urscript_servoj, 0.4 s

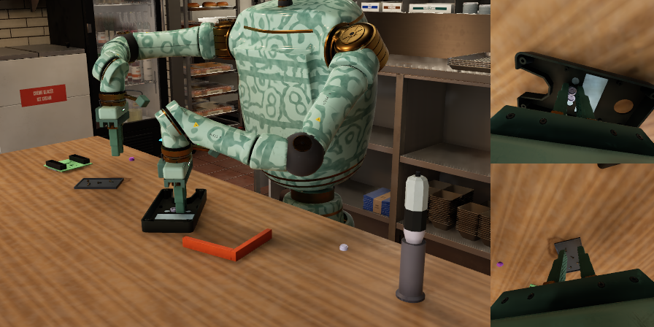R joints 98 51 -93 109 -127 102 -109, 490 -235 861, 0 0 -100, 70 71 0, 22. L joints 61 14 -59 92 103 -129 64, 477 33 777, -9 -10 -99, 70 70 -14, 15. Torso joints 239. Base. Camera 1209 1150 1266, -61 -74 -28, -76 64 -2
servoj([1.7092, 0.8830, -1.6265, 1.9018, -2.2147, 1.7878, -1.8949]) # right
rq_move(204) # right
servoj([1.0681, 0.2379, -1.0372, 1.5972, 1.8003, -2.2501, 1.1229]) # left
rq_move(220) # left
set_torso([0.239])
set_base([0.000, 0.000, 0.0000])

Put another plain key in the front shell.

servoj([1.7101, 0.8807, -1.6270, 1.8993, -2.2143, 1.7896, -1.8960]) # right
servoj([1.0753, 0.2358, -1.0603, 1.6035, 1.7737, -2.2618, 1.1432]) # left
rq_move(255) # left
set_base([0.000, 0.000, -0.0002])
